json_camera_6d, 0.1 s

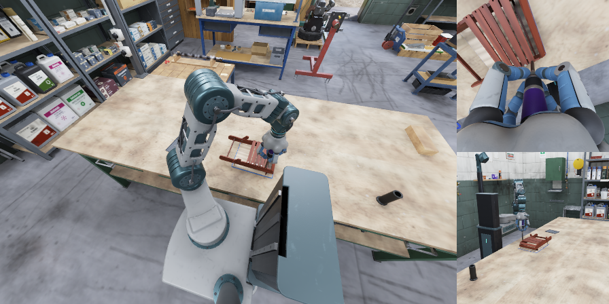R 198 20 728, 3 59 80, 5 80 -59, 20, tips 0 -20 155, 20 0 156, 0 19 155, -20 0 154. Base. Head -75 54. Camera 774, 0 -59 -81
{"arm": {"position": [0.198, 0.020, 0.728], "rotation": [0.998, -0.055, 0.007, 0.049, 0.803, -0.594], "gripper": 0.020, "thumb": [0.000, -0.020, 0.155], "index": [0.020, 0.000, 0.156], "middle": [0.000, 0.019, 0.155], "ring": [-0.020, 0.000, 0.154]}, "base": [0.000, 0.000, 0.000], "head": [-1.310, 0.942]}

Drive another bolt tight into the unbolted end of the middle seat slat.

{"arm": {"position": [0.198, 0.020, 0.728], "rotation": [0.998, -0.054, 0.009, 0.049, 0.802, -0.595], "gripper": 0.005, "thumb": [0.000, 0.006, 0.139], "index": [-0.017, -0.011, 0.129], "middle": [0.000, -0.008, 0.138], "ring": [0.017, -0.010, 0.127]}, "base": [0.000, 0.000, 0.000], "head": [-1.309, 0.942]}
